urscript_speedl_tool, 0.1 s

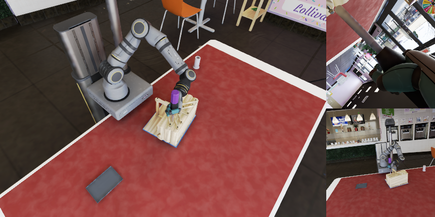R 12 671 503, -88 11 -46, 47 9 -88, 0, tips 31 55 85, 16 28 62, 4 28 61. Base. Camera 946, 1 79 61, 100 -1 0

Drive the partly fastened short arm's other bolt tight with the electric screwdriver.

speedl(in_tool([0.009, -0.002, 0.047, 0.00, 0.00, 0.00]), a=5)
rq_move(255)
set_thumb([0.000, 0.000, 0.000])
set_index([0.000, 0.000, 0.000])
set_middle([0.000, 0.000, 0.000])
set_base([0.000, 0.000, 0.00])
